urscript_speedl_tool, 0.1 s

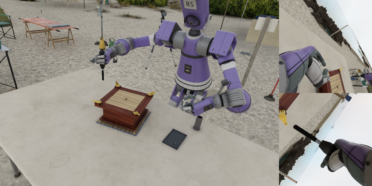R -248 372 992, -94 9 -33, 34 5 -94, 0, tips 12 51 117, 20 32 117, 7 41 72, -10 38 69. L 227 427 720, -69 17 71, 59 -43 68, 3, tips 17 -34 107, 18 -60 108, 6 -43 74, -10 -40 66. Base. Camera 763, 4 49 87, 100 -7 0

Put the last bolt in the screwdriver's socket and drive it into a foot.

speedl(in_tool([0.000, 0.000, 0.000, 0.00, 0.00, 0.00]), a=5) # right
rq_move(255) # right
set_thumb([0.000, 0.000, 0.000]) # right
set_index([0.000, 0.000, 0.000]) # right
set_middle([0.000, 0.000, 0.000]) # right
set_ring([0.000, 0.000, 0.000]) # right
speedl(in_tool([0.000, 0.000, 0.000, 0.00, 0.00, 0.00]), a=5) # left
rq_move(248) # left
set_thumb([0.000, 0.000, 0.000]) # left
set_index([0.000, 0.000, 0.000]) # left
set_middle([0.000, 0.000, 0.000]) # left
set_ring([0.000, 0.000, 0.000]) # left
set_base([0.004, 0.035, 0.00])
